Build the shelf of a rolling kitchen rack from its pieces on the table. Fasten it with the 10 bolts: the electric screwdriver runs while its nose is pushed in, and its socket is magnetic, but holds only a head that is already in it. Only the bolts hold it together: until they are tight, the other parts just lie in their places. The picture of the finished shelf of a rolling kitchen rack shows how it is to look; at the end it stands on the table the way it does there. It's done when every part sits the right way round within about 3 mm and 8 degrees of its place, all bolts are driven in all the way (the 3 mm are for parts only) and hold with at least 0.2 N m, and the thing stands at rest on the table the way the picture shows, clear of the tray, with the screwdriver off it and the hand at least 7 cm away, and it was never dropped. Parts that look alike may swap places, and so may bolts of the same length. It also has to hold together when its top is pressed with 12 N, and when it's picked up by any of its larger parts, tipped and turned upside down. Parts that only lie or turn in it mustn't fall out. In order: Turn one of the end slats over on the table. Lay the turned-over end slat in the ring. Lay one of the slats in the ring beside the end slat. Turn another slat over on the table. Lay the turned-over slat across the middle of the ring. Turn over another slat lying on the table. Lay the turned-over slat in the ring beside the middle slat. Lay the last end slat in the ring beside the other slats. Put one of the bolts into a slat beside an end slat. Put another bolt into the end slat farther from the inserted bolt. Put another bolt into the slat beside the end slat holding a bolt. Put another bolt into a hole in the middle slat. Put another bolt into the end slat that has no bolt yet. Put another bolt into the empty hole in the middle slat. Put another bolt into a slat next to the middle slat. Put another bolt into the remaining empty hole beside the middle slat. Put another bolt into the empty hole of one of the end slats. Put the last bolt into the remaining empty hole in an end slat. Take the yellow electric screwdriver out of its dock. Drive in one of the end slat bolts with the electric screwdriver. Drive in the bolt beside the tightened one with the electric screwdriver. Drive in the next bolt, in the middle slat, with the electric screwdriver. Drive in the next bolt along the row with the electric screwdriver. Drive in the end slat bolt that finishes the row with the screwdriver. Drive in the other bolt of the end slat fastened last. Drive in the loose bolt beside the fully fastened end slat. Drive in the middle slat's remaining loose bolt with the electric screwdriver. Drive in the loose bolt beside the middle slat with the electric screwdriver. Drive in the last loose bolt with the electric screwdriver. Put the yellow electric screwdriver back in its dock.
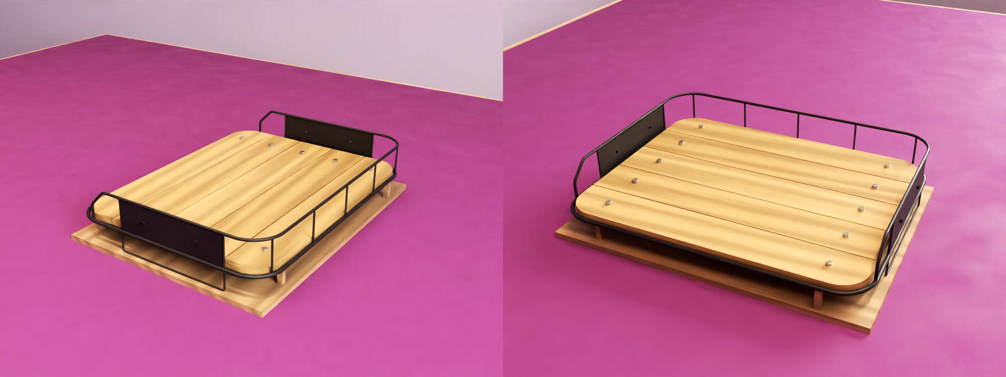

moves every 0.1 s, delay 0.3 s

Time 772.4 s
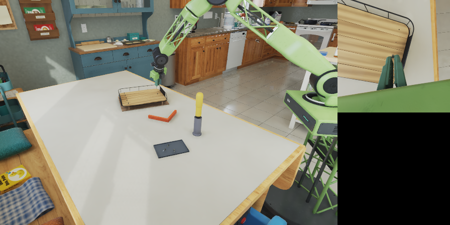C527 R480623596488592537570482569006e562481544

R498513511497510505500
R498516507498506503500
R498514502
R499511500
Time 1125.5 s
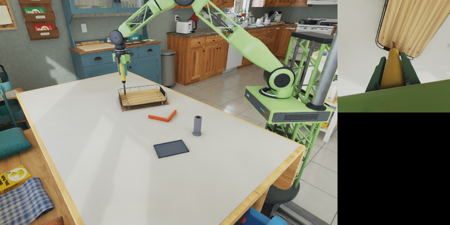C527 R426601585500600500583500444034e523481565

R502502492
R501501498
R500500499
R500500499
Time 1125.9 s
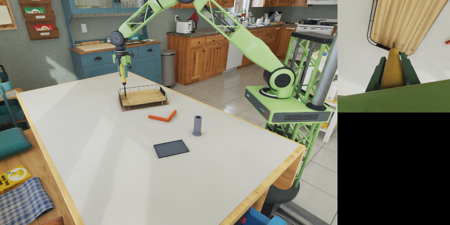C527 R428602577500600500583500444034e524478560

hold
hold
hold
hold
hold
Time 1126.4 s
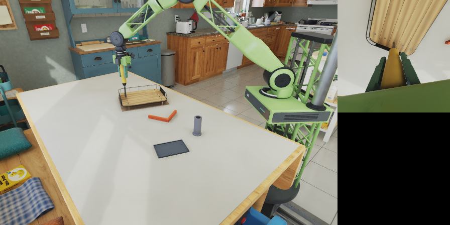C527 R428602577500600500583500444034e524478560

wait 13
R500502500
R500504500
R500506500
R500506500
R500507500
hold
hold
